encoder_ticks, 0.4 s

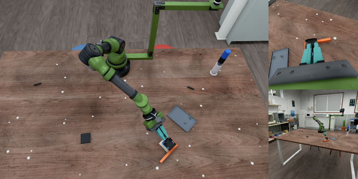R joints 29 51 63 109 -126 20 -108, 512 235 108, 59 51 -63, 65 -76 0, 9. Camera 773 56 1013, -51 4 -86, 4 100 2
2373,2631,2761,3292,610,2273,825,9

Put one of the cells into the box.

2298,2688,2733,3210,584,2306,829,7
